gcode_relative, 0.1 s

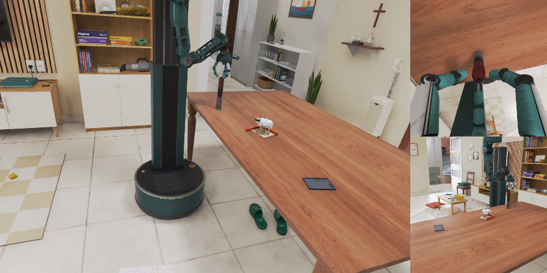R 4 335 239, 0 -1 -100, 70 -72 1, 48, tips 0 -34 151, 27 16 150, -27 16 150. Base. Camera 1608 -378 627, -84 33 -44, 33 94 8

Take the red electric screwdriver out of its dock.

G91 G1 X0.1 Y-0.1 Z-17.4 A0.0 B0.0 C0.0 S0.0
M100 (thumb) 0.0 -12.6 5.0
M100 (index) 15.2 8.8 7.4
M100 (middle) -15.5 8.7 7.4
